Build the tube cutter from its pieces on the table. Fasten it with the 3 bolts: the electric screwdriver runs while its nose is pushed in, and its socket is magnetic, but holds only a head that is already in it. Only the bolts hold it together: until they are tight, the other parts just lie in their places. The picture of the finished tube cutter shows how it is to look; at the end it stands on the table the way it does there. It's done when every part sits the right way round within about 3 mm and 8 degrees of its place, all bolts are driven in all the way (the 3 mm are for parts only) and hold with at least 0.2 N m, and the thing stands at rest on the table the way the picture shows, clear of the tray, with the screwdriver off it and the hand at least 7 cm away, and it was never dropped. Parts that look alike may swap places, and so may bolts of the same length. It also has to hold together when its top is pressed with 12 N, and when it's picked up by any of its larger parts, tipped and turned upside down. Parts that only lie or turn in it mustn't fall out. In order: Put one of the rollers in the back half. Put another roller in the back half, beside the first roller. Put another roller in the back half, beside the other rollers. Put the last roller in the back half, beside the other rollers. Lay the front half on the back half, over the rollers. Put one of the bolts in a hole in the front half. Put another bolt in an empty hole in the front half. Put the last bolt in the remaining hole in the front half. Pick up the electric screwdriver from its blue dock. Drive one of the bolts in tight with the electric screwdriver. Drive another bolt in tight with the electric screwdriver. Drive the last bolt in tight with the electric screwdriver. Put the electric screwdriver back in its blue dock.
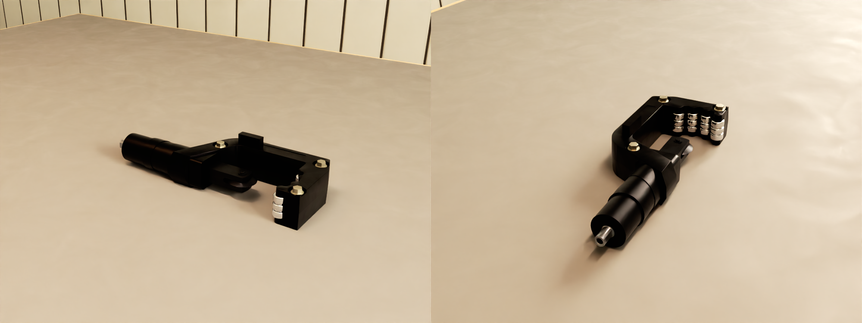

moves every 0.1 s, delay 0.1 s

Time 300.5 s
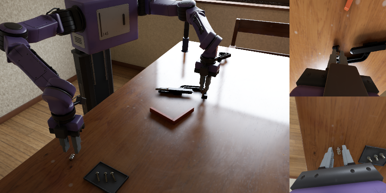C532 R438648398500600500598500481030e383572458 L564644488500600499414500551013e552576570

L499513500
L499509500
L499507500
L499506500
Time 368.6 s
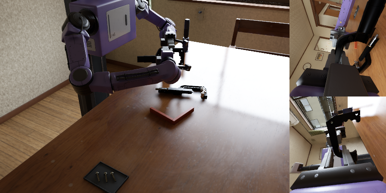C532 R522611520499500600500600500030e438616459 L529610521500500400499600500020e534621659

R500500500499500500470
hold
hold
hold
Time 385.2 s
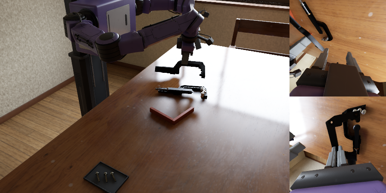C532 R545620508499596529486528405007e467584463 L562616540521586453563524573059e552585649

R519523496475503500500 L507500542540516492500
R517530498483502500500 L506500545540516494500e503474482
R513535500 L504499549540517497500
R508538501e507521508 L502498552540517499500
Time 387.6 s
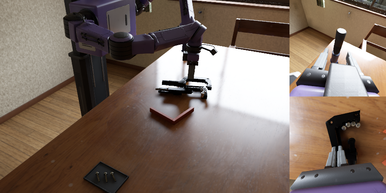C532 R552639507499600500483500401007e476586473 L563617621511540591599499488059e542539632

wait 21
R499499499
R497500498
R495500497
R494500497
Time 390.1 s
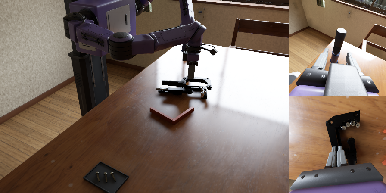C532 R552639507499600500483500401007e476586472 L563617621511540591599499488059e542539632

R494500497
R494501497
R494501497
R493501497
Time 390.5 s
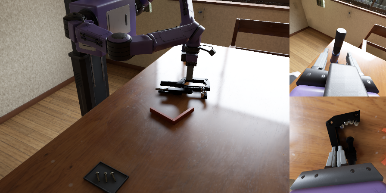C532 R550639506499600500483500401007e475586471 L563617621511540591599499488059e542539632

R494502498
R495502498
R497504499
R498504500
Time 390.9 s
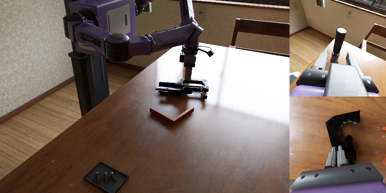C532 R549640505499600500483500401007e473587469 L563617621511540591599499488059e542539632

R498505500
R498505500e499506500
R498505499
R499504499
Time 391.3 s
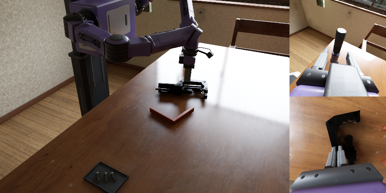C532 R548642505499600500483500401007e473587469 L563617621511540591599499488059e542539632

R500503499
R500503500
R500502501
hold
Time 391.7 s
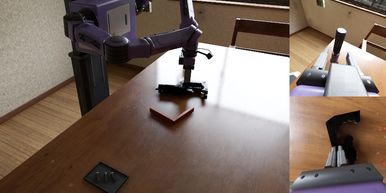C532 R548643505499600500483500401007e473589469 L563617621511540591599499488059e543539632

hold
R499500501
R499500499
R499500498
R499501498
R499501499
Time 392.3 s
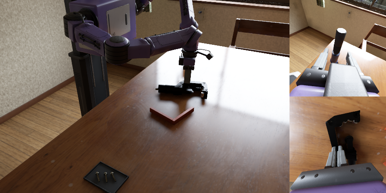C532 R548643505499600500484500401007e473589469 L563617621511540591599499488059e543539632

R500501500
R500501501
R500501501
R499501501
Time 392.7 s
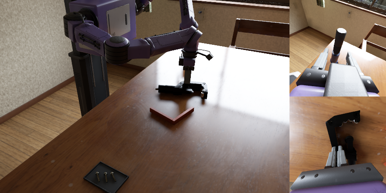C532 R548644505499600500483500401007e473589469 L563617621511540591599499488059e543539632

R499501500
R499501499
R499501499
R499501500
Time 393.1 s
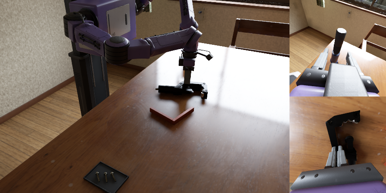C532 R548644505500600500484500401007e473589469 L563617621511540591599499488059e543539632

R499502501
hold
R499502501
R499502500
R499502499
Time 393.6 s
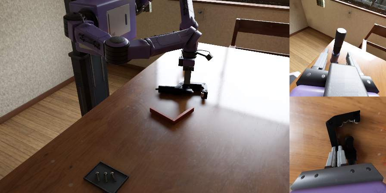C532 R548644505500600500484500401007e472589469 L563617621511540591599499488059e543539632

R499501498
R499501498
R499501499
hold
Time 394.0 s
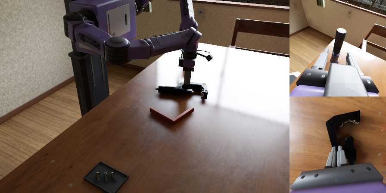C532 R548645505500600500484500401007e472590469 L563617621511540591599499488059e543539632

hold
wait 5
R500501499500500501514
R500500500500500500513
R500499501
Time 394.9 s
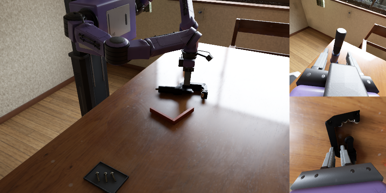C532 R548645505499600500484500401021e472590469 L563617621511540591599499488059e543539632

hold
hold
R500499500
hold
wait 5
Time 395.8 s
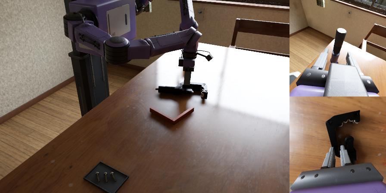C532 R548645505500600500484500401020e472589469 L563617621511540591599499488059e543539632

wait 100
R500498500
R500496500500501500500
R499490499499503500500
R497484497499507500500
R494478492498514499500e494487493
R491475486497523498500 Le497499497
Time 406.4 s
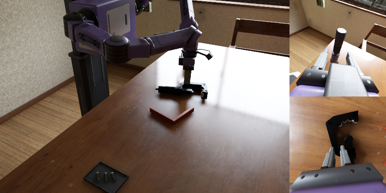C532 R548643505500600500481500402020e472588469 L563617621511540591599499488059e543539632

R486476479496531497503
R482482471495537496500
R477489465495540496496
R473495461495541495500
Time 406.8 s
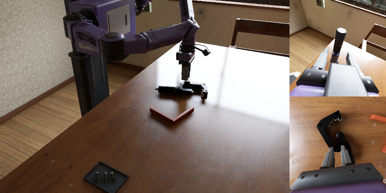C532 R545636500502600496455497411023e468583465 L563617621511540591599499488059e542539631

R471498458496542495500
R469500456496542494500e462491477
R469501454496542493500 Le500500500
R468502454496542493500
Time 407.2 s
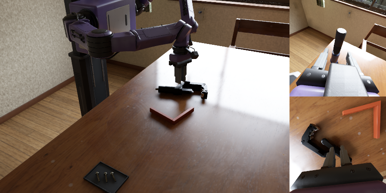C532 R536634487505599490422497438019e458578457 L563617621511540591599499488059e542538631

R467503454496541492500
R467502454496541492500
R466502454497541491500
R466501454497541490500
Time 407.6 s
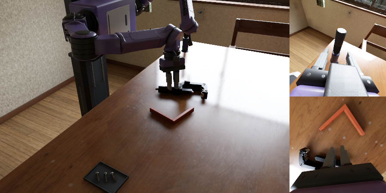C532 R526635474507598483403503477019e445577452 L563617621511540591599499488059e542538631

R466500454498541489500
R466500454498541489500e455502493
R467500454498541488500
R467501454498541488500
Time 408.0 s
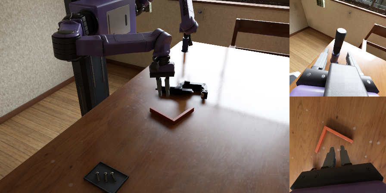C532 R516635460509597477403514519019e431576448 L563617621511540591599499488059e542538631

R467501453498541487500
R467501454498540486500
R467501453498540485500
R468502454499540485500
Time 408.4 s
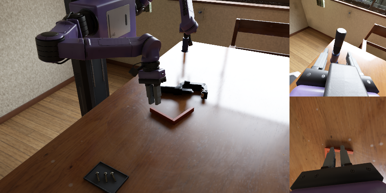C532 R506636446511595471422526557019e418577448 L563617621511540591599499488059e542538631

R468502453499540484500
R468502453499539483500
R468502452499539483500
R468502452500538482500
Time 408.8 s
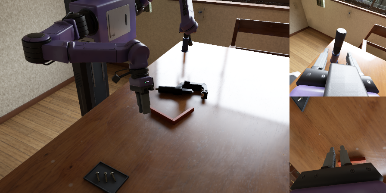C532 R497636432513593465457537582019e406579449 L563617621511540591599499488059e542538631

R468501453500538481500
R468500453500538481500
R468500454500538480500
R468500454501538480500
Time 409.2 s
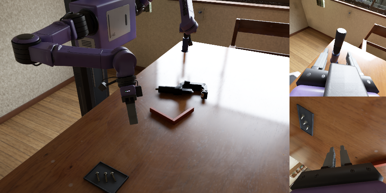C532 R487637418516590459500541591019e396581452 L563617621511540591599499488059e542538631

R468500454501537479500
R469501454501537478500
R468501453501536478500
R468502453501536477500
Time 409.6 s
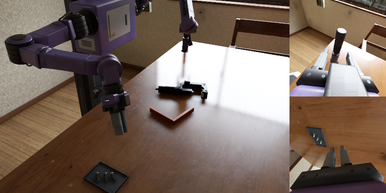C532 R478637404517587454544535583019e389582455 L563617621511540591599499488059e542538631

R468502454502535477500
R470504456502534476500
R473506459502532477500
R477511463502528480500
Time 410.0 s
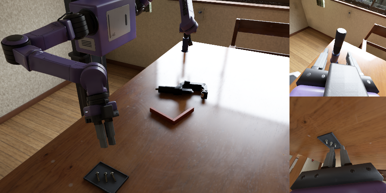C532 R469638390520583449577519560019e385583458 L563617621511540591599499488059e542538631

R482515468501521485500
R487519474501514490500
R492519480500508494500
R495516487
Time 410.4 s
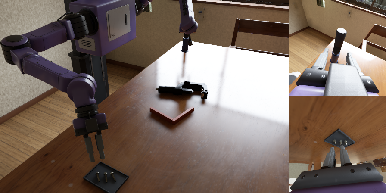C532 R463642379521581445592502538019e384584458 L563617621511540591599499488059e542538631

R498511492
hold
hold
hold
